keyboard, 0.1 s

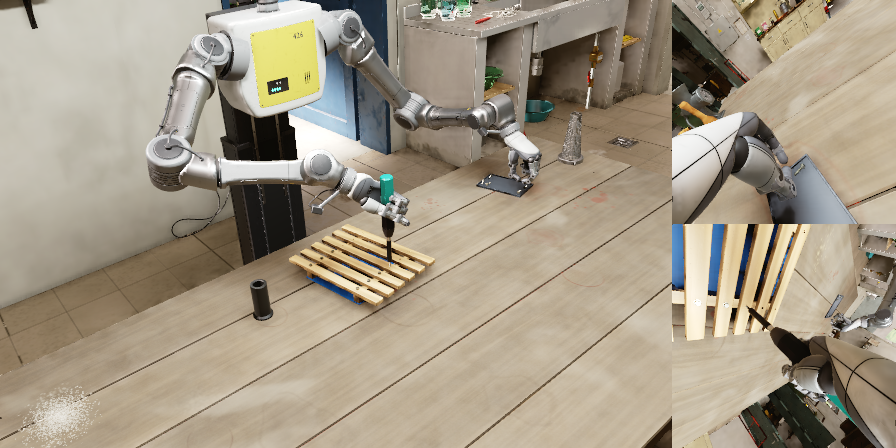R 108 683 1178, 71 26 -65, 48 49 72, 0, tips 25 83 120, 25 78 91, 6 49 78, -12 46 76. L 508 839 1643, 0 100 0, -69 0 72, 0, tips 18 -40 122, 19 -62 124, 7 -46 80, -11 -44 72. Base. Camera 876, -4 50 87, 100 7 0

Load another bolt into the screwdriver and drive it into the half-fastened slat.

R> f1
